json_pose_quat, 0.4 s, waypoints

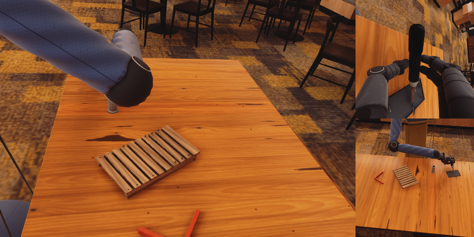R 567 238 71, -22 71 -67, 31 71 64, 23, tips 0 -23 176, 15 22 178, -15 22 178. Base. Camera 275 -962 708, 46 67 -58, 86 -50 10
{"arm": {"position": [0.567, 0.238, 0.071], "rotation": [0.165, -0.103, -0.909, -0.369], "gripper": 0.023, "thumb": [0.000, -0.023, 0.176], "index": [0.015, 0.022, 0.178], "middle": [-0.015, 0.022, 0.178]}, "base": [0.000, 0.000, 0.000]}

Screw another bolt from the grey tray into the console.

{"arm": {"position": [0.559, 0.238, 0.074], "rotation": [0.162, -0.105, -0.899, -0.394], "gripper": 0.008, "thumb": [0.000, 0.000, 0.166], "index": [0.015, 0.004, 0.171], "middle": [-0.015, 0.005, 0.172]}}
